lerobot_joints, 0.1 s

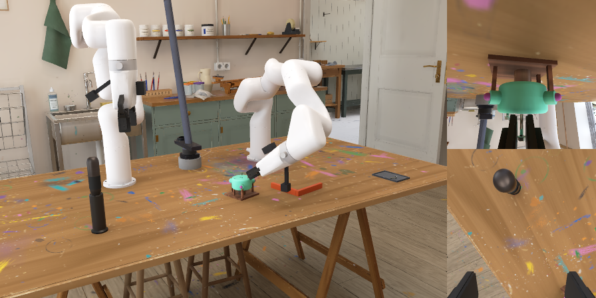R joints 14 -9 -22 113 -3 76 111, 489 -400 308, 0 0 -100, -89 46 0, 86. L joints 12 54 11 70 29 99 40, 486 23 93, -76 -34 -55, 42 -91 -1, 8. Camera 1656 -730 516, -85 46 -24, 48 88 -3
{"right_j1.pos": 14.2, "right_j2.pos": -9.4, "right_j3.pos": -21.7, "right_j4.pos": 113.2, "right_j5.pos": -3.4, "right_j6.pos": 75.5, "right_j7.pos": 110.7, "right_grip.pos": 96, "left_j1.pos": 12.3, "left_j2.pos": 53.8, "left_j3.pos": 11.0, "left_j4.pos": 70.1, "left_j5.pos": 28.8, "left_j6.pos": 99.1, "left_j7.pos": 40.5, "left_grip.pos": 10}

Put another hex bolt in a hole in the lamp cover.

{"right_j1.pos": 14.2, "right_j2.pos": -9.4, "right_j3.pos": -21.7, "right_j4.pos": 113.2, "right_j5.pos": -3.4, "right_j6.pos": 75.5, "right_j7.pos": 110.7, "right_grip.pos": 96, "left_j1.pos": 12.3, "left_j2.pos": 54.1, "left_j3.pos": 11.0, "left_j4.pos": 69.7, "left_j5.pos": 28.8, "left_j6.pos": 99.1, "left_j7.pos": 40.5, "left_grip.pos": 7}
